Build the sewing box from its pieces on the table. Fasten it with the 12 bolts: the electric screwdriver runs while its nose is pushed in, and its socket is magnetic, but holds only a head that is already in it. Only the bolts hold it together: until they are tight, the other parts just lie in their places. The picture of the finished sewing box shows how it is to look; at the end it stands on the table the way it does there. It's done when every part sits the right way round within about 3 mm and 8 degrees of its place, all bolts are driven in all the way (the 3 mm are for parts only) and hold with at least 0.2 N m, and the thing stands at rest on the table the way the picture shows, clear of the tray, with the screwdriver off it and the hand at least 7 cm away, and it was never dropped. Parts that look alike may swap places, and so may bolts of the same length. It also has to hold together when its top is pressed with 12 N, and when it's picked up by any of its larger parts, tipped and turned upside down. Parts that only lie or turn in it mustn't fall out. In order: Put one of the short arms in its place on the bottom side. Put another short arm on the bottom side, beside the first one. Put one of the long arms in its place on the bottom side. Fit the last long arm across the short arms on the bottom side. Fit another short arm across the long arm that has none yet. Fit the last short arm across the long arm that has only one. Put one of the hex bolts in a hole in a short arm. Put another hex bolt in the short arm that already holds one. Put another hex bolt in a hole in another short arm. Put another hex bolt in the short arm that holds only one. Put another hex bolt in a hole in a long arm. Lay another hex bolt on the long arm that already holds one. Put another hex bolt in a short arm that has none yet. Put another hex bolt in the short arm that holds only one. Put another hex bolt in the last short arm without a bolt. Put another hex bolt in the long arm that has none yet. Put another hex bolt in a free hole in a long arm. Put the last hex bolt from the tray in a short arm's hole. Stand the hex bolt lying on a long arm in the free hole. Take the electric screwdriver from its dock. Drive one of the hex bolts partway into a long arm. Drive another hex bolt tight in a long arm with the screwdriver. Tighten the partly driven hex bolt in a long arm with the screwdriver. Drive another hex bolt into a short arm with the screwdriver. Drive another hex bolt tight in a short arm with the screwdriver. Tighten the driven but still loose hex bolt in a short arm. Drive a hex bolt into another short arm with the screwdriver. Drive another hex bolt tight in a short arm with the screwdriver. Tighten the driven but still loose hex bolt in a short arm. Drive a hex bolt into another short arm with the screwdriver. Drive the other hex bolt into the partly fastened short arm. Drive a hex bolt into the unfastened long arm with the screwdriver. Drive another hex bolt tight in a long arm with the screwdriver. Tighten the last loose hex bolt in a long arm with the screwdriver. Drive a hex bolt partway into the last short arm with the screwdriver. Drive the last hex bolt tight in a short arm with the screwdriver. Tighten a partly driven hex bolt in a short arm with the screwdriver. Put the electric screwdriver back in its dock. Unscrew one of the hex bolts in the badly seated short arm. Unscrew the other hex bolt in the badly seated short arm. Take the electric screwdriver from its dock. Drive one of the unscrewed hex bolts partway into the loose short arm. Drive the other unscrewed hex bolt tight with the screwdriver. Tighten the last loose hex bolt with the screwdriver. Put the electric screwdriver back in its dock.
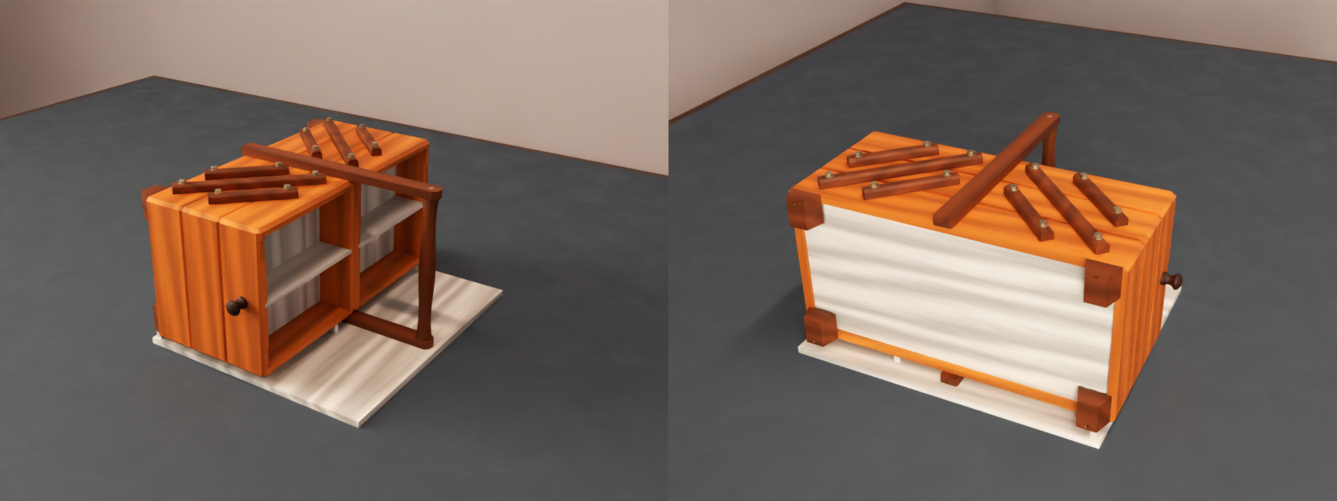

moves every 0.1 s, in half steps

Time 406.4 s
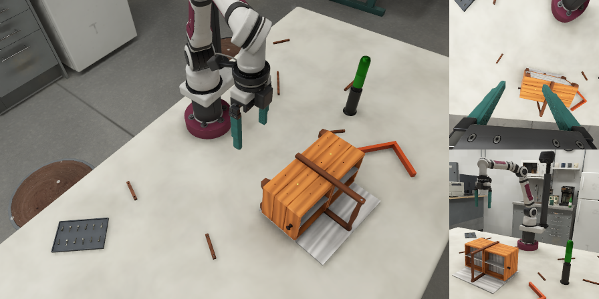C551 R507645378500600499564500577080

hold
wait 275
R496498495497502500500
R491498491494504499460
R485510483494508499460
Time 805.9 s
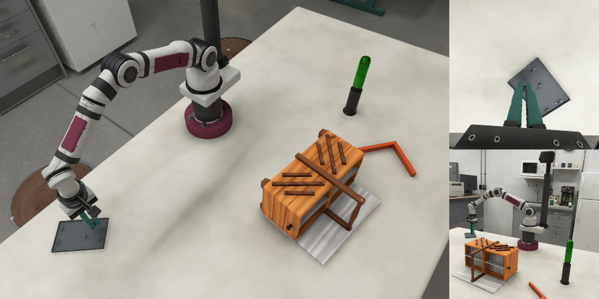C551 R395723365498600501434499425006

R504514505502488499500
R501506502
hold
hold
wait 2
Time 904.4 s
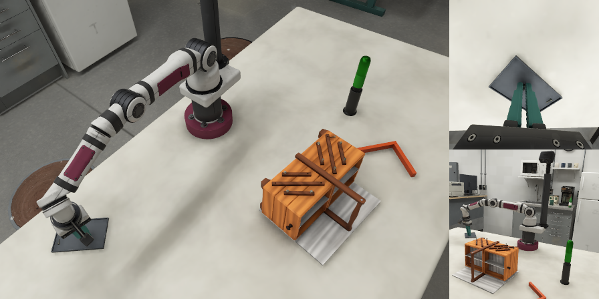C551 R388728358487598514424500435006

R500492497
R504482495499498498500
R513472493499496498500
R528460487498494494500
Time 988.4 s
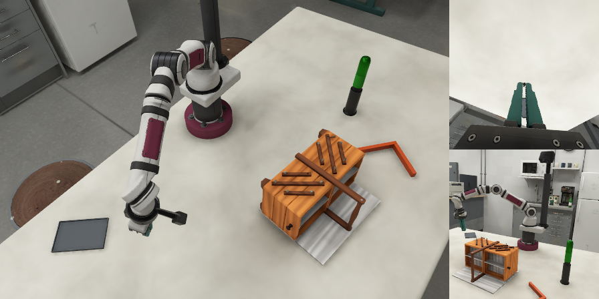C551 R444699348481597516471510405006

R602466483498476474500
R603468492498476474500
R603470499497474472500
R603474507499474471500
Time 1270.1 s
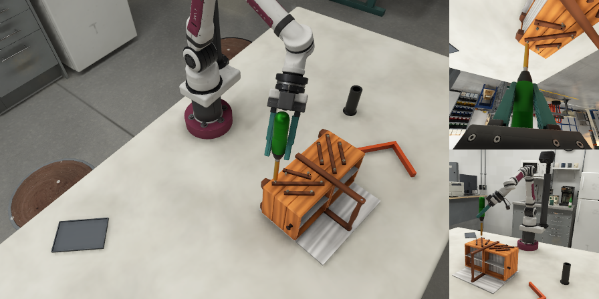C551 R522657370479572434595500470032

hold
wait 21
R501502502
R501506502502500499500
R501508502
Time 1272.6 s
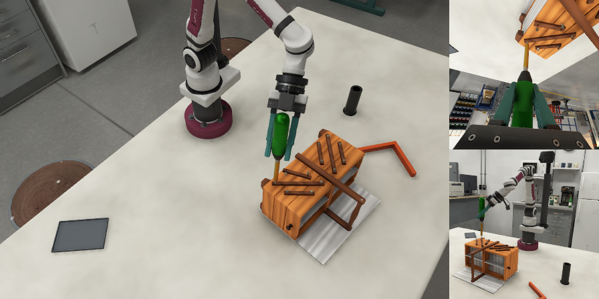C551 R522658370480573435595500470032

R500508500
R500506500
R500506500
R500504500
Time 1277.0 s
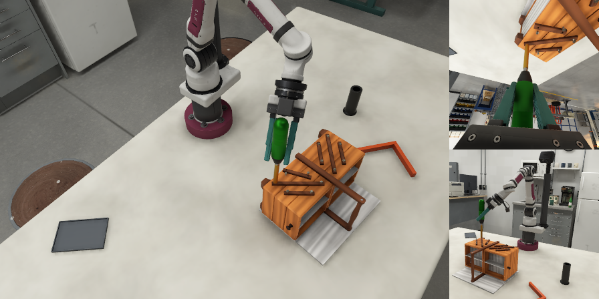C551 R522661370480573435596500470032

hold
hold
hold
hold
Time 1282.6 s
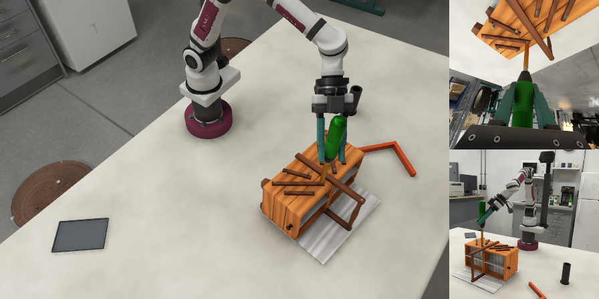C551 R552659368499573432600500499032

R499502506
hold
hold
hold
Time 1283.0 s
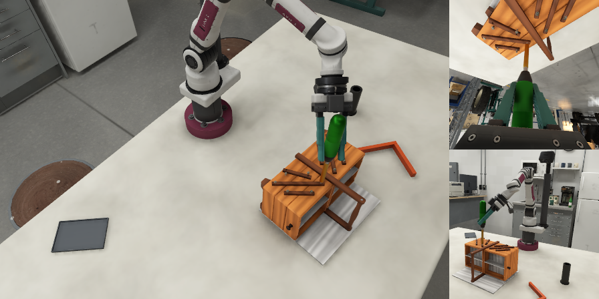C551 R552659369499573431600500499032

hold
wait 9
R500506503
R498508501
R498510501
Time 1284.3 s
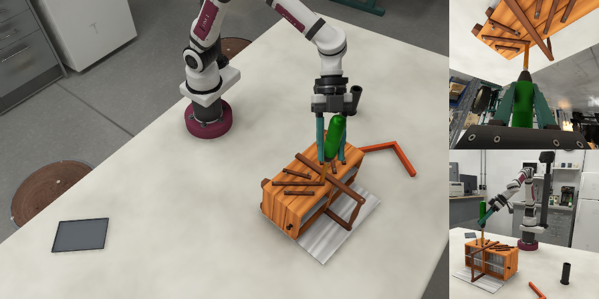C551 R552660369499573431600500499032

R500510500
hold
R501508502
hold
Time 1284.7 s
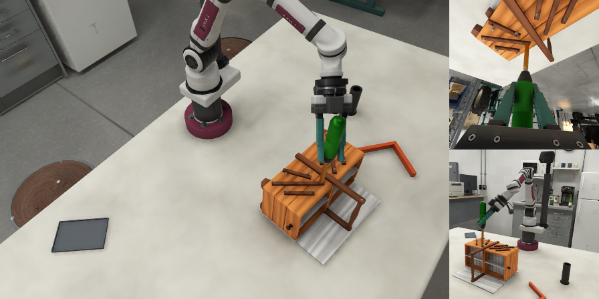C551 R552660369499573432600500499032

hold
hold
hold
hold
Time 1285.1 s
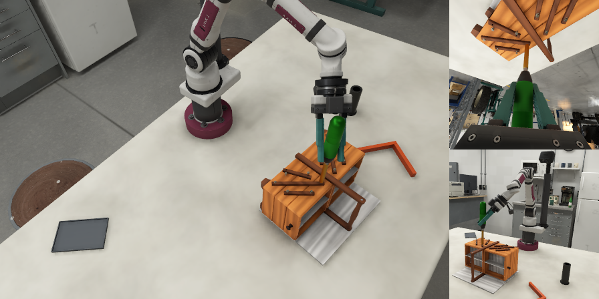C551 R552661369499573431600500499032

hold
hold
hold
hold
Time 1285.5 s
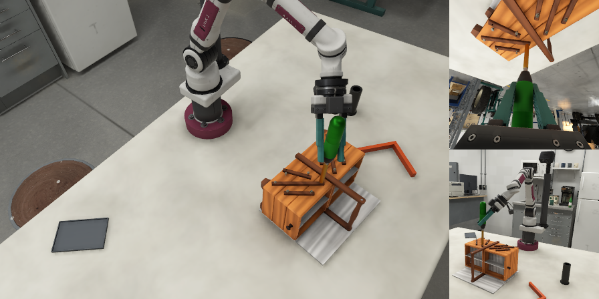C551 R552661369499573431600500499032

hold
hold
R500506500
hold
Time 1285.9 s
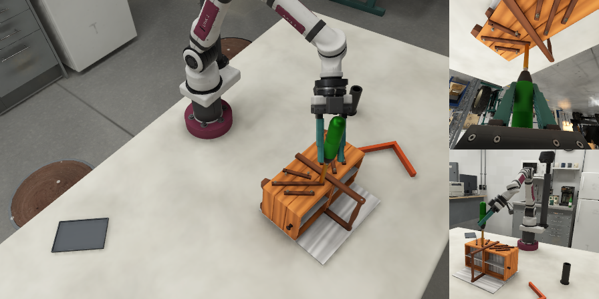C551 R552661369499573432600500499032

R500506500
hold
hold
hold
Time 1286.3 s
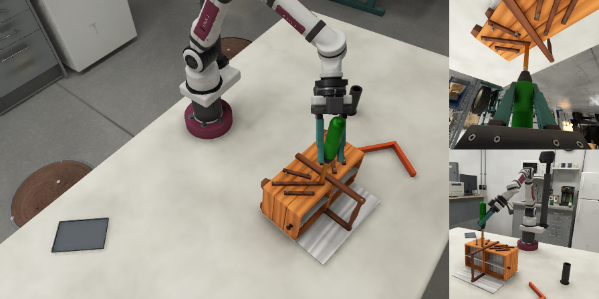C551 R552661369499573432600500499032

hold
hold
hold
hold
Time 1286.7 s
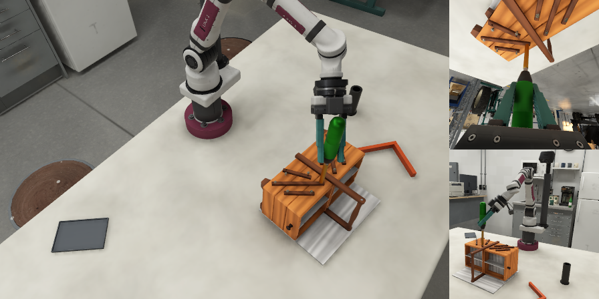C551 R552661369499573432600500499032

hold
hold
hold
R500504500
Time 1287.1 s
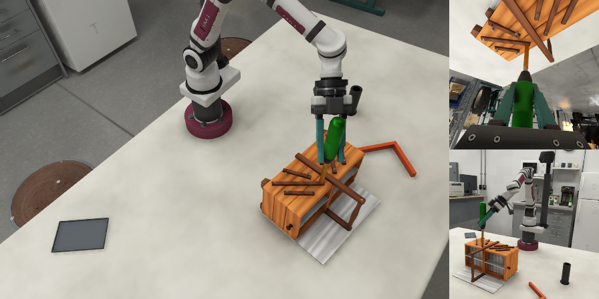C551 R552661369499573432600500499032

hold
R500506500
hold
hold
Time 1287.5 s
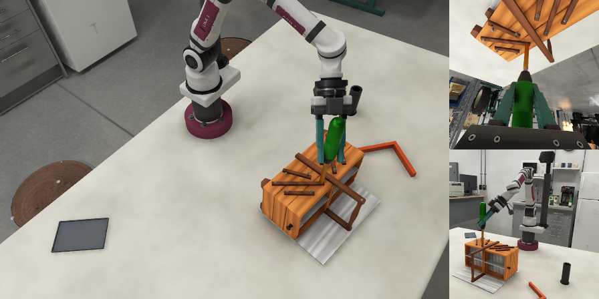C551 R552661369499573432600500499032

hold
hold
R502504499
hold
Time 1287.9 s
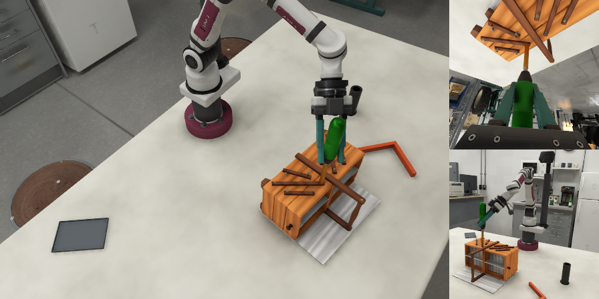C551 R552661369499573432600500499032

R502506499
hold
hold
hold
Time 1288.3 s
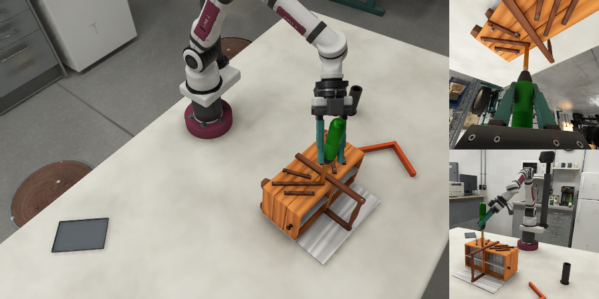C551 R552662369499573432600501499032

hold
hold
hold
hold
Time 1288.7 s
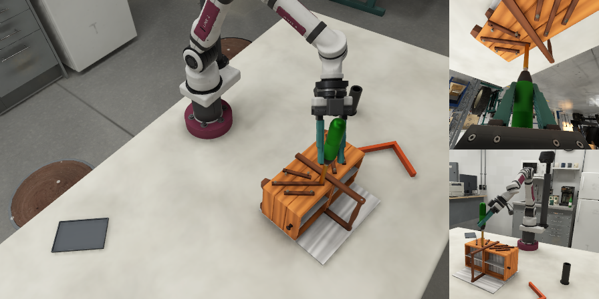C551 R552662369499573432600501499032

hold
hold
hold
hold
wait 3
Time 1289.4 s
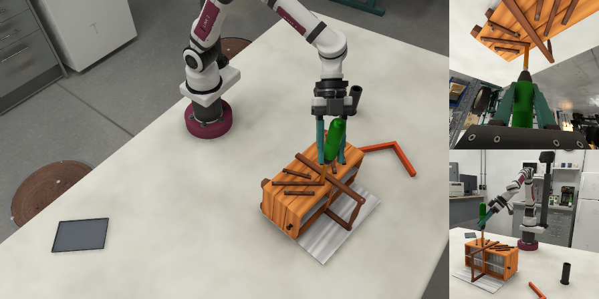C551 R552662369499573432600501499032

hold
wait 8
R502500499
R502496499
R500492500
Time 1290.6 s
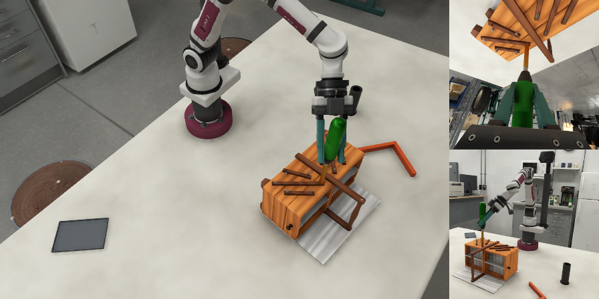C551 R552661369499573432600501499032

R500488500
R500484500
R500486500
R496486501499502498500
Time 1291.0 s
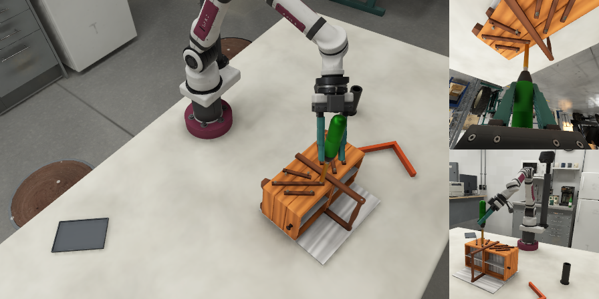C551 R552659369499573432600500499032

R487484502500504500500
R464486501500510500500
R438488500498516501500
R422494505498522501500
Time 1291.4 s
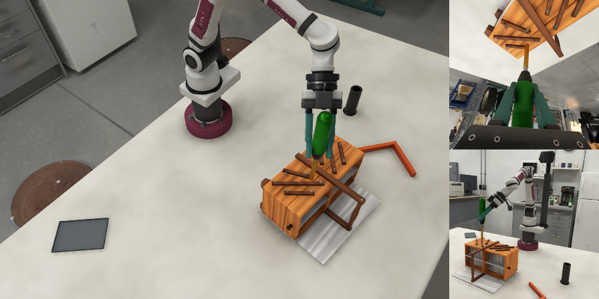C551 R543656369494573432600499490032

R414498508500524500500
R414500508501524502500
R420500509501524502500
R440500506500520503500
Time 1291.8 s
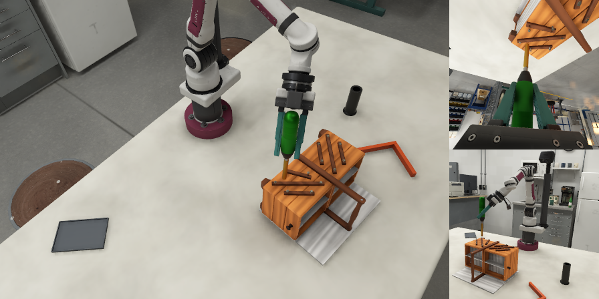C551 R526657371483573434597499474032

R462500505498514501500
R481500504
hold
hold
hold
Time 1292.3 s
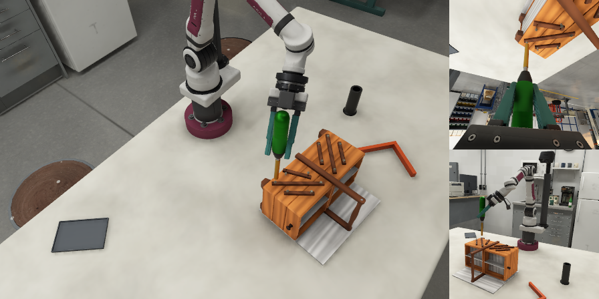C551 R522657371480572434595499470032

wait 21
R499500498
R498506497
R496514495503500500500
R496514498
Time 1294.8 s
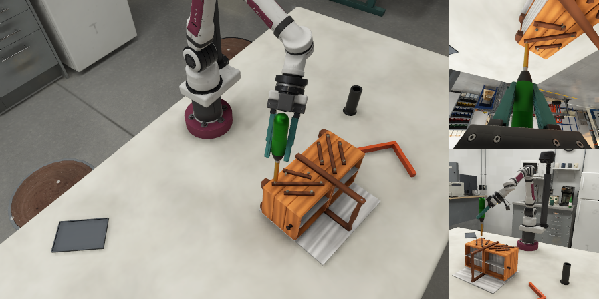C551 R522658370480573434595500470032

R498508501
R501506502
R501506502
R500506500
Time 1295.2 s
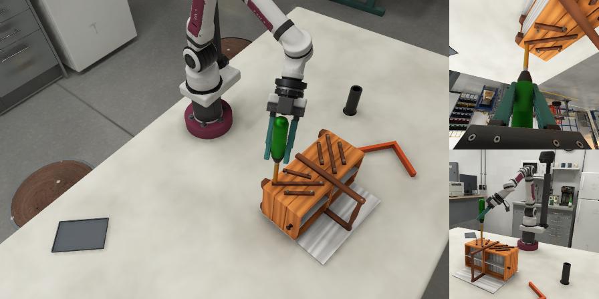C551 R522660370479573435595500470032

R502508499
R500508497
R499508498
hold
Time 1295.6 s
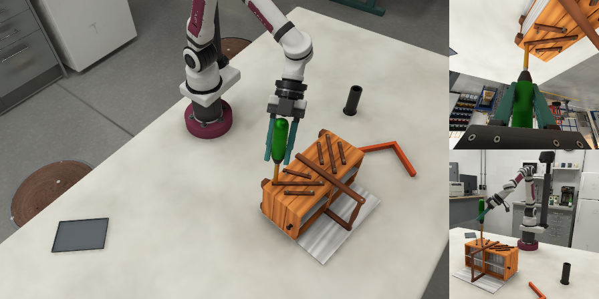C551 R522661370480573435595500470032

hold
R500506500
hold
hold
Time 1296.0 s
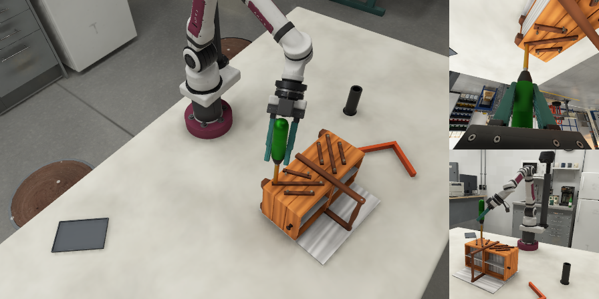C551 R522661370479573435595500470032

hold
R499504498
hold
hold
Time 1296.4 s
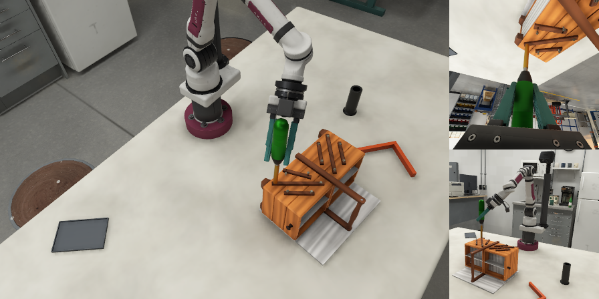C551 R522661370480573435595500470032

hold
hold
hold
hold
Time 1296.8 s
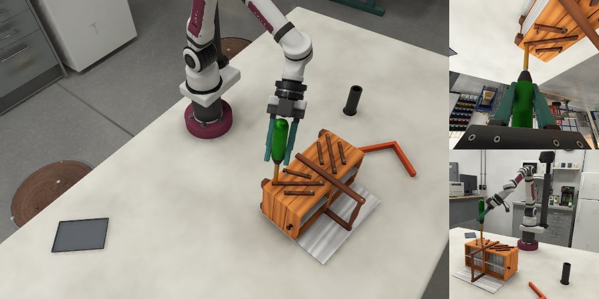C551 R522661370480573435595500470032

hold
hold
hold
hold
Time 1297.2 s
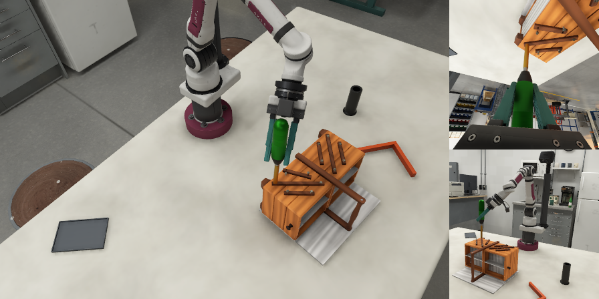C551 R522661370480573435595500470032

hold
hold
hold
hold
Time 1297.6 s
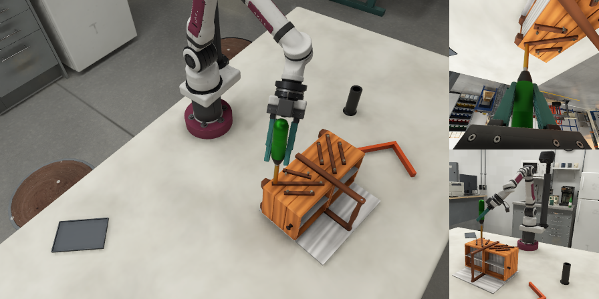C551 R522661370480573435595500470032

hold
hold
hold
hold
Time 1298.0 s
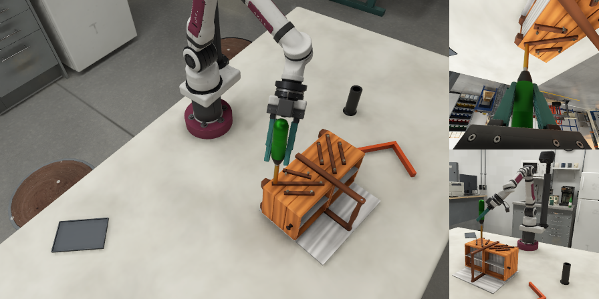C551 R522661370480573435595500470032

hold
hold
hold
hold
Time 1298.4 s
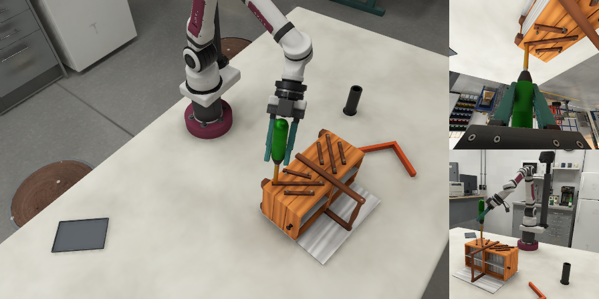C551 R522661370480573435595500470032

hold
hold
R500504500
R500506500
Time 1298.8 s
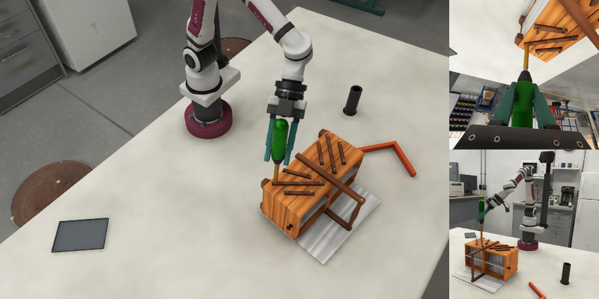C551 R522661370479573435595500470032

hold
hold
hold
hold
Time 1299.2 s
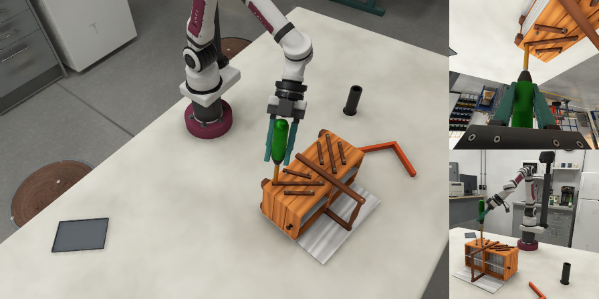C551 R522662370479573435595500470032

hold
R498504501
hold
hold
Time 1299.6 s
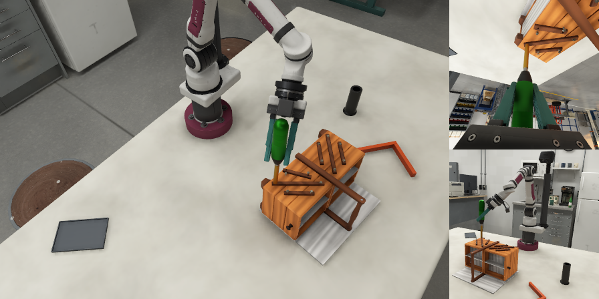C551 R522662370480573435595500470032

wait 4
R500502500
R500500500
R501494502
R501490502
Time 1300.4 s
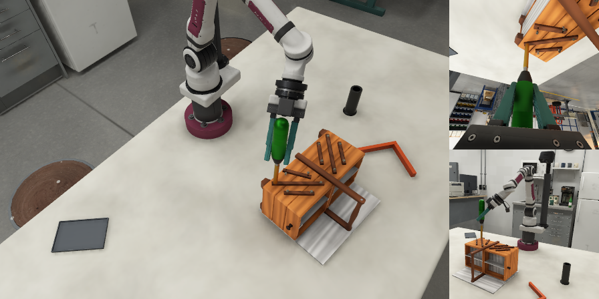C551 R522661370479573435595500470032

R500486500
R500484500
R502486499
R505484494499498498500
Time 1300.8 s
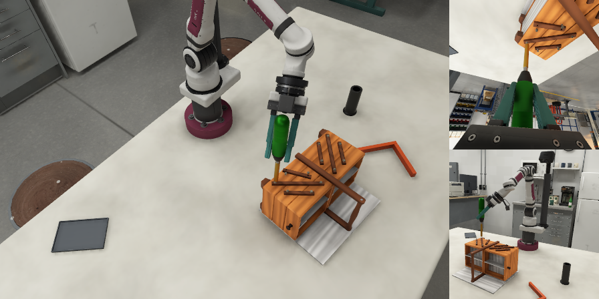C551 R522658370480573435595500470032

R519486482500492500500
R533490467498486501500
R533496467498484501500
R524498475497488500500
